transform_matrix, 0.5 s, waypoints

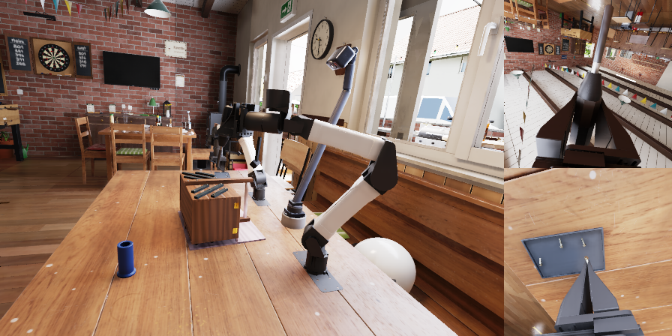R 181 -684 50, 4 3 -100, 0 100 3, 1. L 329 91 383, 73 -68 -1, 68 73 4, 34. Camera 474 923 483, -28 -93 -24, -96 27 7
right matrix: -0.999 -0.001 0.038 0.181 0.000 1.000 0.027 -0.684 -0.038 0.027 -0.999 0.050; gripper: 0.001
left matrix: 0.020 0.681 0.732 0.329 0.033 0.732 -0.681 0.091 -0.999 0.037 -0.008 0.383; gripper: 0.034

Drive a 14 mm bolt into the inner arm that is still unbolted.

right matrix: -0.988 0.131 0.083 0.242 0.143 0.976 0.163 -0.598 -0.059 0.173 -0.983 0.075; gripper: 0.000
left matrix: 0.232 0.859 0.456 0.269 -0.018 0.472 -0.881 0.060 -0.973 0.196 0.125 0.423; gripper: 0.023
